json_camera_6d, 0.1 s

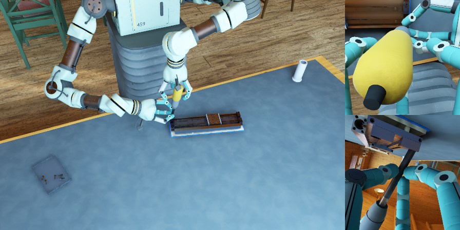R -7 -9 1262, 86 13 50, -18 -83 53, 8, tips 0 -14 145, 8 6 144, -9 6 144. L 7 -87 1184, -2 65 76, -81 43 -40, 72, tips 0 44 147, 38 -22 147, -38 -22 147. Base. Camera 986, 0 -68 -73
{"right": {"position": [-0.007, -0.009, 1.262], "rotation": [-0.479, 0.547, 0.687, -0.184, -0.828, 0.530], "gripper": 0.008, "thumb": [0.000, -0.014, 0.145], "index": [0.008, 0.006, 0.144], "middle": [-0.009, 0.006, 0.144]}, "left": {"position": [0.007, -0.087, 1.184], "rotation": [0.590, 0.621, -0.517, -0.807, 0.434, -0.400], "gripper": 0.072, "thumb": [0.000, 0.044, 0.147], "index": [0.038, -0.022, 0.147], "middle": [-0.038, -0.022, 0.147]}, "base": [0.000, 0.000, 0.000]}

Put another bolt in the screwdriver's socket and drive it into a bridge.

{"right": {"position": [-0.007, -0.008, 1.261], "rotation": [-0.480, 0.546, 0.686, -0.184, -0.828, 0.530], "gripper": 0.000, "thumb": [0.000, -0.007, 0.142], "index": [0.008, 0.000, 0.142], "middle": [-0.008, 0.000, 0.142]}, "left": {"position": [0.011, -0.076, 1.172], "rotation": [0.584, 0.686, -0.435, -0.807, 0.435, -0.399], "gripper": 0.072, "thumb": [0.000, 0.044, 0.147], "index": [0.038, -0.022, 0.147], "middle": [-0.038, -0.022, 0.147]}, "base": [0.000, 0.000, 0.000]}
